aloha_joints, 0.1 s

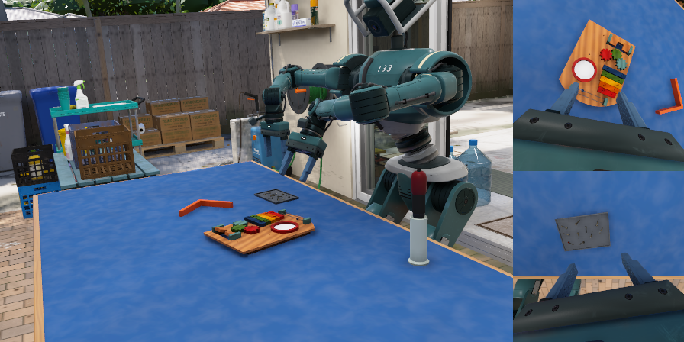R joints 101 77 -109 131 -94 82 41, 329 -296 142, 0 0 -100, 23 -97 0, 81. L joints 87 18 -99 118 -129 97 126, 431 35 153, 56 12 -82, 39 -91 13, 69. Torso joints 369. Base. Camera 1083 1354 520, -37 -90 -23, -92 39 -7
[1.522, 0.311, -1.736, 2.058, -2.258, 1.684, 2.205, 0.63, 1.756, 1.336, -1.904, 2.287, -1.638, 1.424, 0.719, 0.74, 0.369, 0.000, 0.000, 0.000]

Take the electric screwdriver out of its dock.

[1.570, 0.493, -1.687, 2.192, -2.139, 1.667, 2.243, 0.63, 1.763, 1.334, -1.917, 2.288, -1.643, 1.418, 0.721, 0.74, 0.371, 0.000, 0.000, 0.000]
